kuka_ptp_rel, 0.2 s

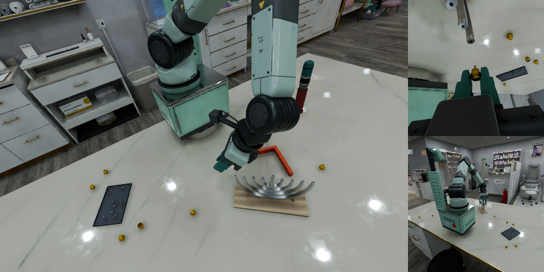R joints -27 49 -34 112 6 50 -46, 355 -98 914, -42 -32 -85, 61 -79 0, 17. Camera 637 -253 1330, -67 29 -68, 51 84 -15

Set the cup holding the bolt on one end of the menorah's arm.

PTP_REL {A1 -2.17, A2 0.46, A3 0.48, A4 -4.75, A5 -1.37, A6 3.11, A7 -0.96}
GRIP(14.4)
